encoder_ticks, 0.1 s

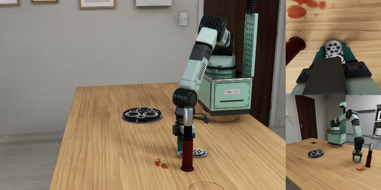R joints -65 67 -13 82 23 34 32, 303 429 16, 0 0 -100, 15 -99 0, 57. Camera 613 1656 594, -11 -96 -26, -99 12 -2
1310,2807,1899,2986,2305,2431,2410,57

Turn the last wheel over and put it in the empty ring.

1309,2800,1898,2990,2304,2434,2410,47
